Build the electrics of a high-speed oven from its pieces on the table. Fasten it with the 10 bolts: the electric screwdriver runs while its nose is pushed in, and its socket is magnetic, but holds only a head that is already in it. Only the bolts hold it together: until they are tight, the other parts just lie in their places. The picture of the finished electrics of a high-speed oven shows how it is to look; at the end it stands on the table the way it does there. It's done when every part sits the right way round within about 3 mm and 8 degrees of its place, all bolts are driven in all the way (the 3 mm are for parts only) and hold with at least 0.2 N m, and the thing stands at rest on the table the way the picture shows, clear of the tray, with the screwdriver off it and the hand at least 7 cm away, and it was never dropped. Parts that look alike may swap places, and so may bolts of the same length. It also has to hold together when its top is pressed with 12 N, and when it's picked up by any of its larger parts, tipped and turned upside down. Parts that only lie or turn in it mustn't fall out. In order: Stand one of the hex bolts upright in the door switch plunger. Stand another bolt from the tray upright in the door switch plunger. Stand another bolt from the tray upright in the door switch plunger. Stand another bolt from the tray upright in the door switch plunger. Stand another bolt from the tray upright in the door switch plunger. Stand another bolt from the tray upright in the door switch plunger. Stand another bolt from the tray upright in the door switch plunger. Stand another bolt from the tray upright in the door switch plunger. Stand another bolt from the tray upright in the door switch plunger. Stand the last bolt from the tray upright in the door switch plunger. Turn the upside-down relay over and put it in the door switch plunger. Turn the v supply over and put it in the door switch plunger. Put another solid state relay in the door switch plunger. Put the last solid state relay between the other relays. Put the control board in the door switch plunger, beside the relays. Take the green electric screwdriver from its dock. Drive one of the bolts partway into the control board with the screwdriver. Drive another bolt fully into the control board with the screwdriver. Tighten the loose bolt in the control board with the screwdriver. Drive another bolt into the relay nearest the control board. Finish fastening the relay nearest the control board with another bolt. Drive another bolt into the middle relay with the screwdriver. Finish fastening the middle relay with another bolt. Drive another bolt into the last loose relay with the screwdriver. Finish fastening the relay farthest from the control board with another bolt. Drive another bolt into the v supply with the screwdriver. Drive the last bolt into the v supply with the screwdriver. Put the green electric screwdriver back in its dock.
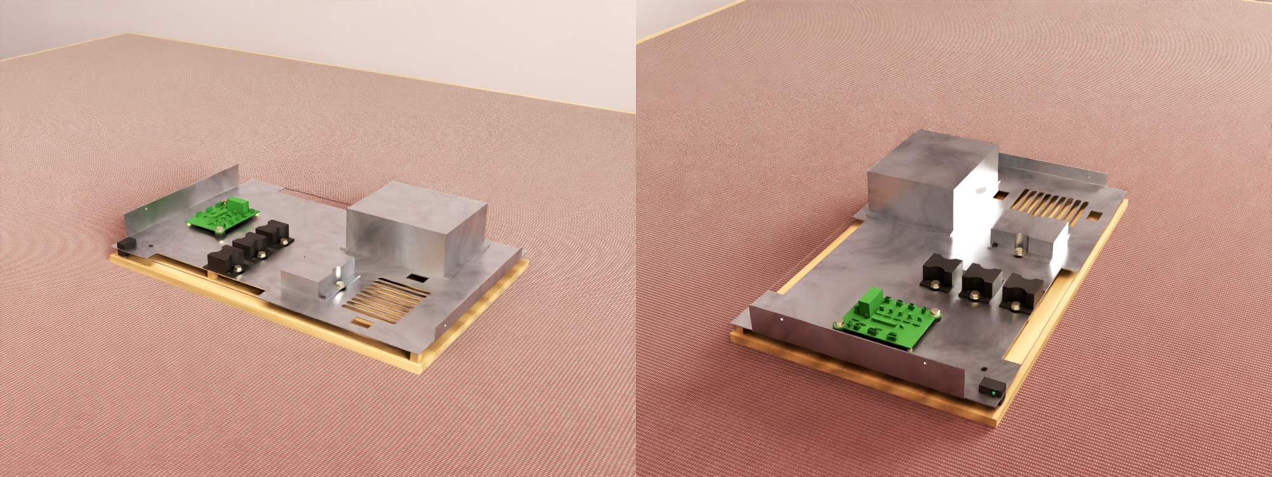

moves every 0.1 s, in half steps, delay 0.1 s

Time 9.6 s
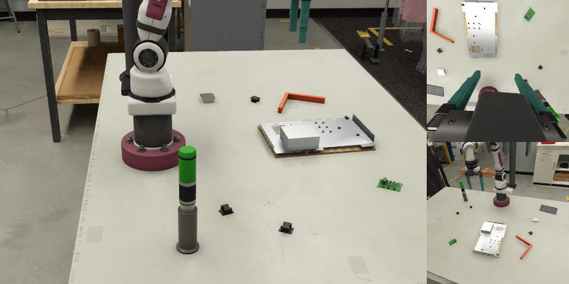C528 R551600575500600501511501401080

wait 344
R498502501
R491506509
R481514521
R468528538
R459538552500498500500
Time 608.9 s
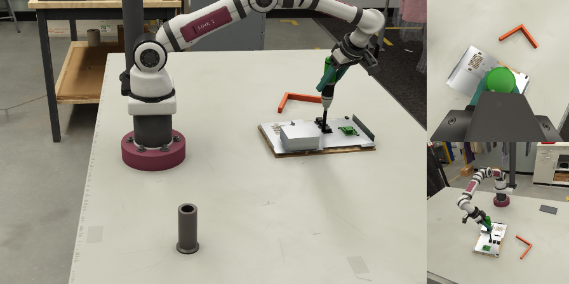C528 R579648613471586542582500557033

hold
hold
hold
hold
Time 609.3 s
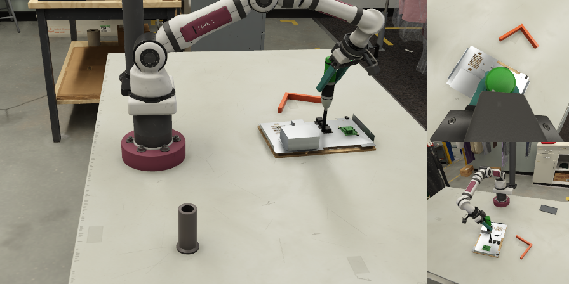C528 R579648613471586542582500557033

hold
hold
hold
hold
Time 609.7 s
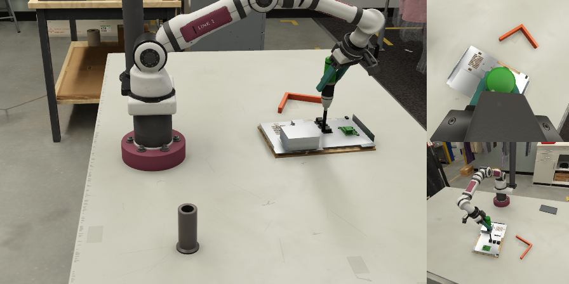C528 R579648613471586542582500557033

hold
hold
hold
hold
hold
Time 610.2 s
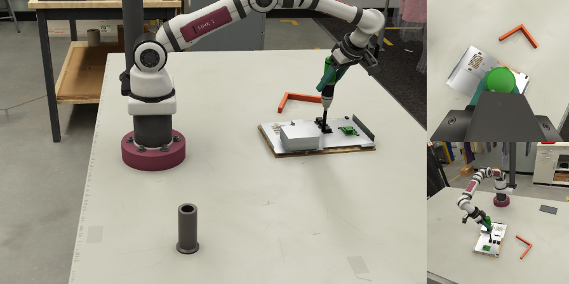C528 R579648613471586542582500557033

hold
hold
hold
hold
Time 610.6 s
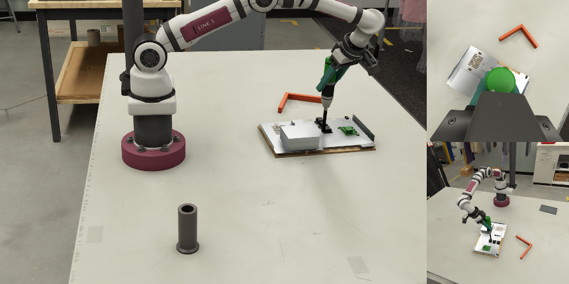C528 R579648613471586542582500557033

hold
hold
hold
hold
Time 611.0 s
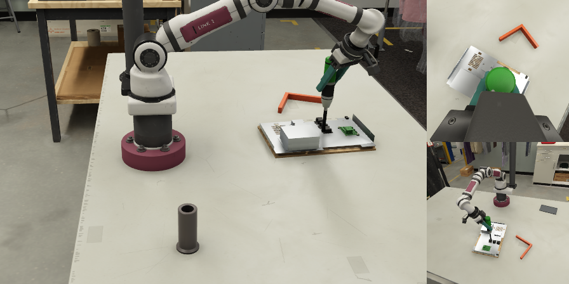C528 R579648613471586542582500557033

hold
hold
hold
hold
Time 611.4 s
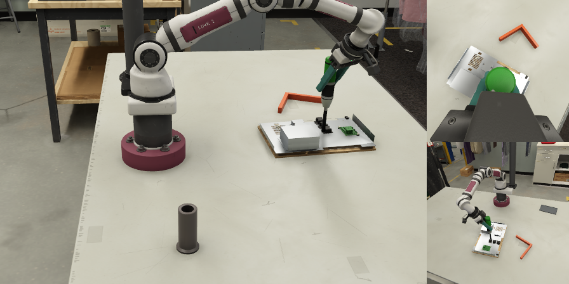C528 R579648613471586542582500557033

R500504500
R500502500
R500496500
R500486500
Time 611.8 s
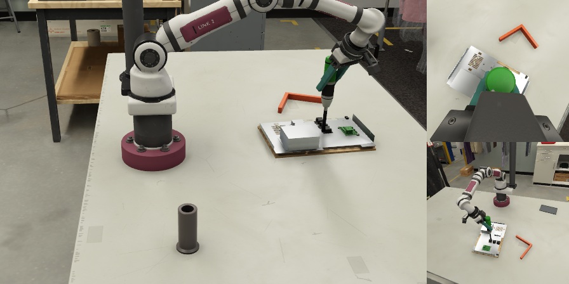C528 R579647613471586541582500557033

R498476501
R491464500500504500500
R482464500500510500500
R471474501500516500500
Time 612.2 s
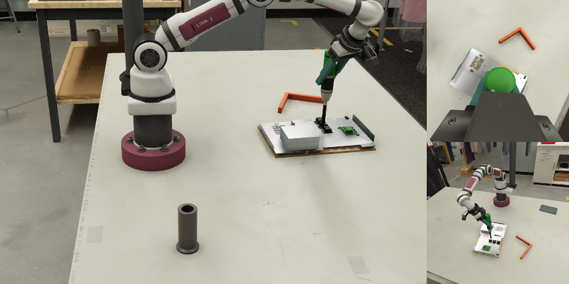C528 R577641613473587542584499554033

R460482500498520501500
R453490499499522503500
R450494498501524502500
R445498496500526500500
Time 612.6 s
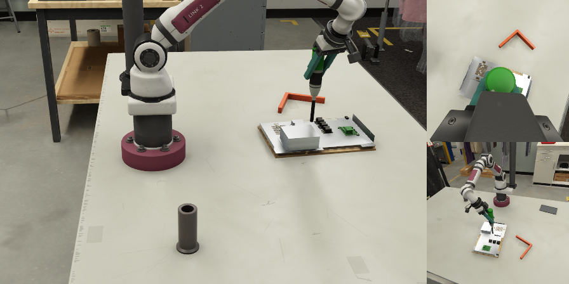C528 R566639613482586547593499537033

R440498496498526501500
R442502500499526503500
R448504499499524503500
R459508498499516503500
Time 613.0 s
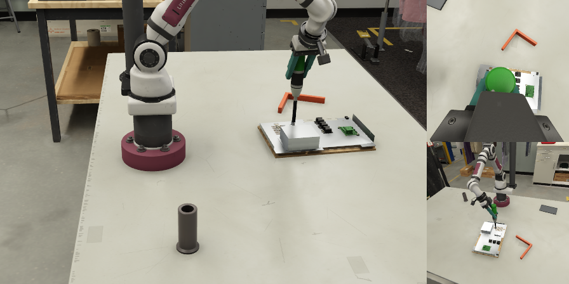C528 R556640613490587549598500520033

R473512500501508502500
R487512500
R497508499
R499502498498500501500
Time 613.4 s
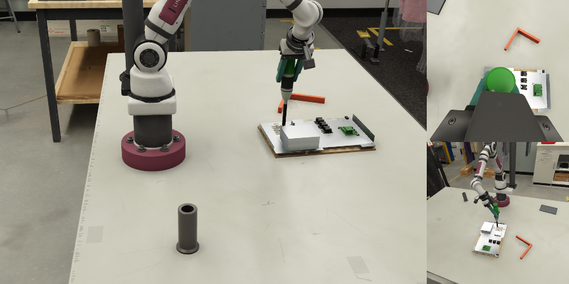C528 R552643613492586550599500516033

hold
R500498500
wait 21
R500500500
R502506499
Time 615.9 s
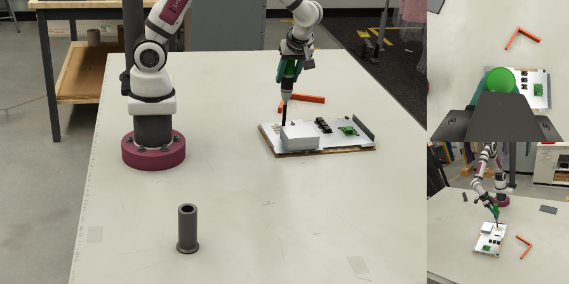C528 R552643613491587549599501516033

R502512499500498500500
R500514500500496500500
R500512500
R504508498
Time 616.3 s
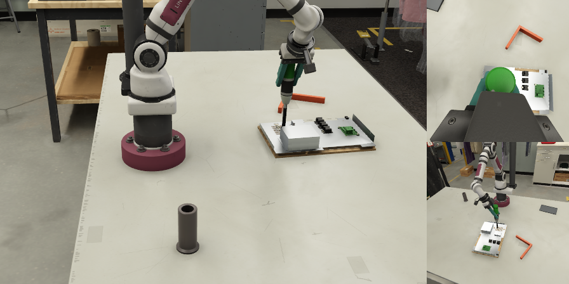C528 R552646613490587549598501518033

hold
R497500499
R495500498
R499498503
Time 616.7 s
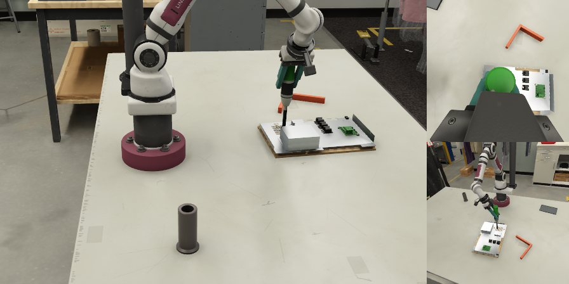C528 R552647612491587549598501518033

R504500504
R499500503
R496498500501504497500
R502498499500516500500
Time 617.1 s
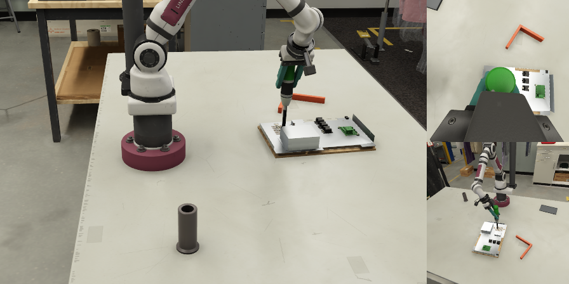C528 R552647613492587549599500517033

R508500498500528500500
R508500498500534500500
R502500499500534500500
R502500499500532500500
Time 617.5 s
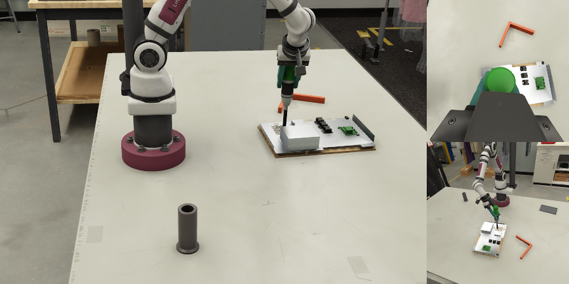C528 R553647613503587550600500493033

R504500500500528500500
R502500499500516500500
hold
hold
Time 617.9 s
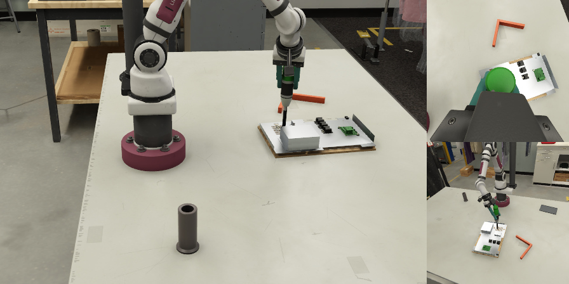C528 R554647613510586549598500480033

hold
hold
hold
hold
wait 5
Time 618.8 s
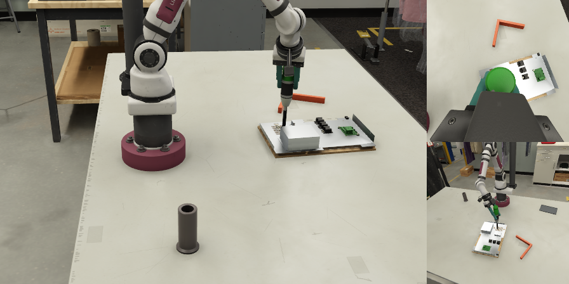C528 R554647613510586549598500480033

hold
hold
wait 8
R500494500
R502488499
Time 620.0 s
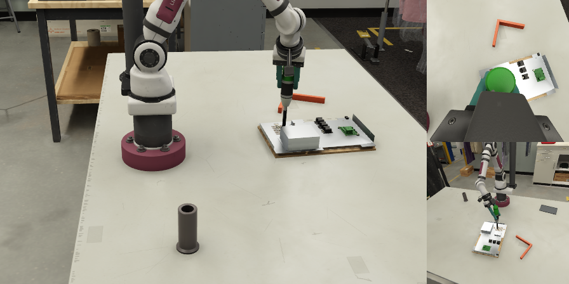C528 R554647613510586549598500480033

R502478499
R504470500
R518468504
R533470508
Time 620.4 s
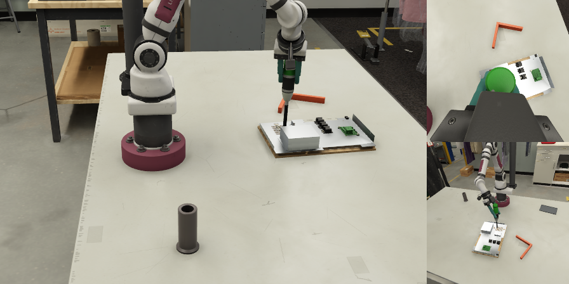C528 R555641613510587549598500480033

R555478512
R573486517
R585490522
R590492524
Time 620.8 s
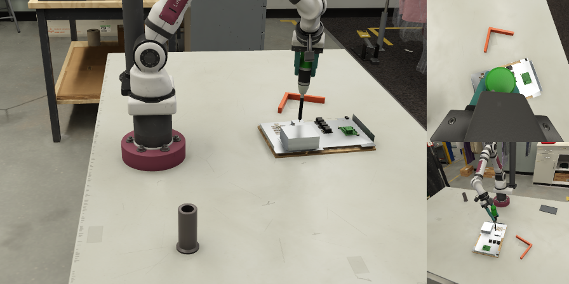C528 R572638617508587549598501481033

R582496521501502497500
R567500518
R549508513
R532514511
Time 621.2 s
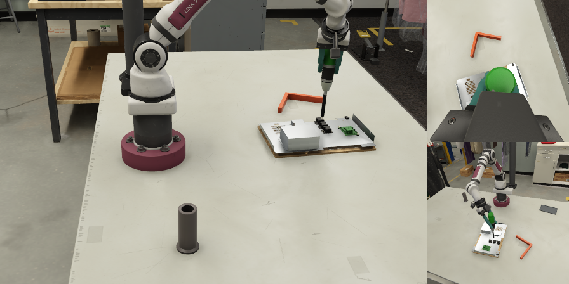C528 R585639620509587549598501481033

R517514507
R506510504
hold
R500500500
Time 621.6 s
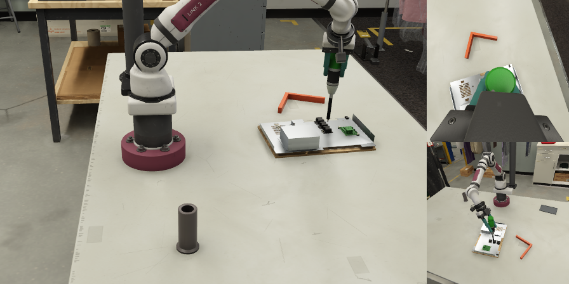C528 R587641621510587549598500480033

hold
hold
hold
hold
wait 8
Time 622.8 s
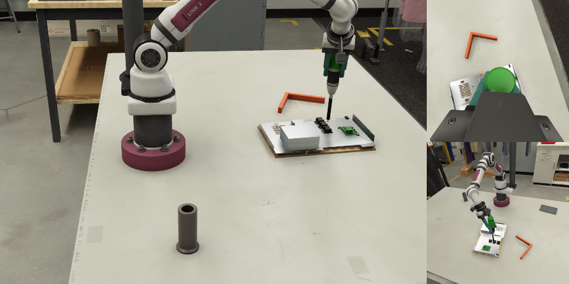C528 R587641621510587549598500480033

hold
hold
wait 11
R500500500
R500504500
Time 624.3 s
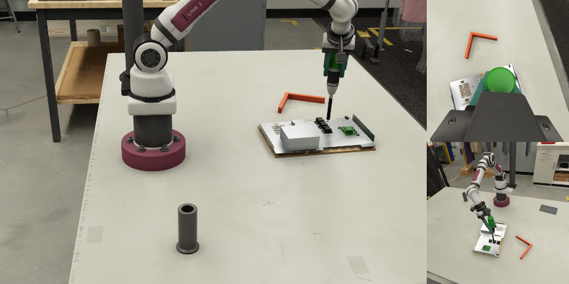C528 R587641621510587549598500480033

R500508500
R500512500
R499512498
R499510498
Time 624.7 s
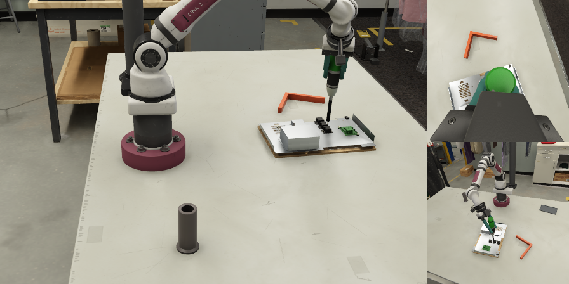C528 R587644622510586549598500480033

R500506500
R501504502
R500502500
R500502500
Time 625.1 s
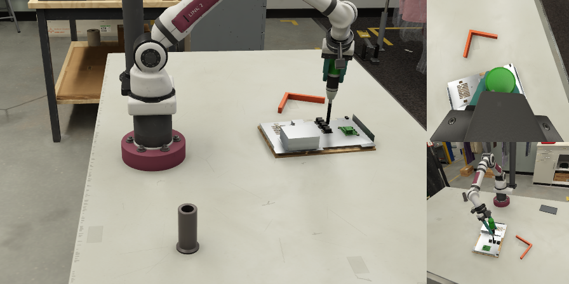C528 R587645622510587549598500480033

hold
hold
hold
hold
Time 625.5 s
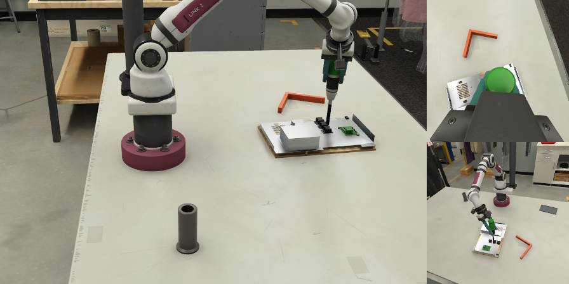C528 R587646622510587549598500480033

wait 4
R500500500
R502502499
R501504497
R499504498
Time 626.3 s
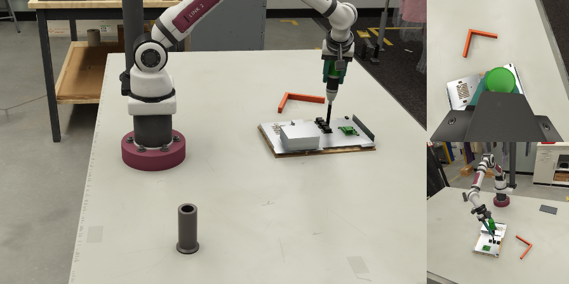C528 R587646622509586549598501480033

R500508500
R500508500
R500508500
hold
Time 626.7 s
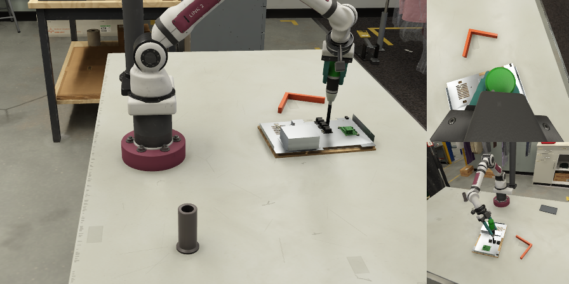C528 R587647622510586550598501480033

hold
hold
R500508500
hold
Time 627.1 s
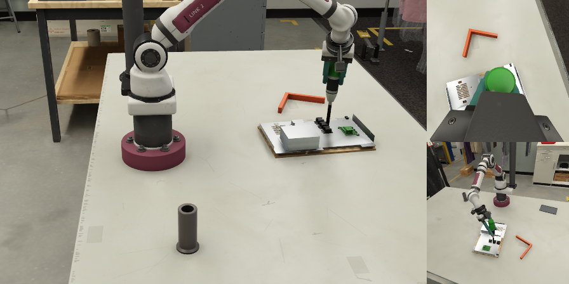C528 R587647622510586550598501480033

hold
R498506501
hold
hold
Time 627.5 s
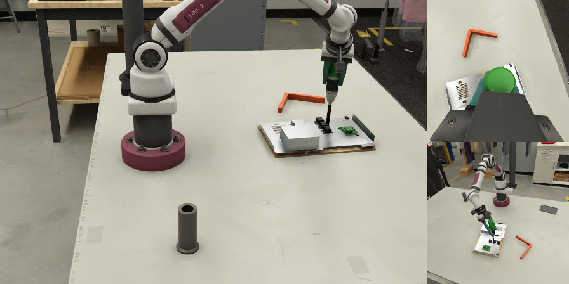C528 R587647622510586549598500480033

hold
hold
R500508500
hold
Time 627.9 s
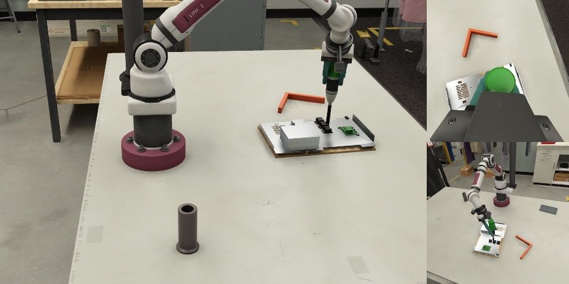C528 R587647622510586549598500480033

hold
hold
hold
hold
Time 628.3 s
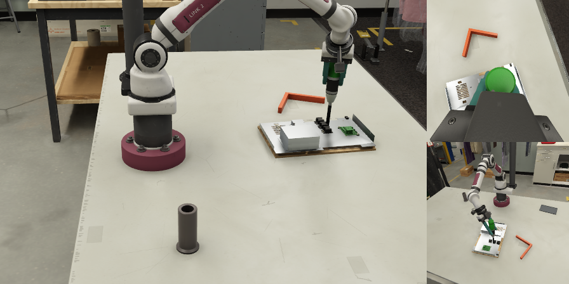C528 R587647622510586550598500480033

R500508500
hold
hold
hold
